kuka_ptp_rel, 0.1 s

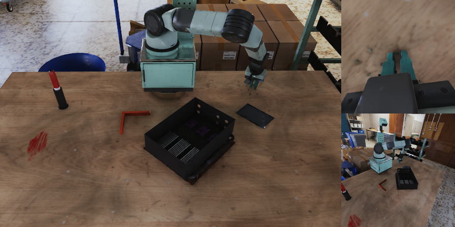R joints -47 75 47 106 -78 27 -13, -8 452 16, -29 15 -95, 46 89 0, 14. Camera 1176 1 897, -74 1 -67, 1 100 0

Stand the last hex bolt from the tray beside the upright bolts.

PTP_REL {A1 0.20, A2 -0.37, A3 0.41, A4 0.18, A5 0.50, A6 0.34, A7 -0.30}
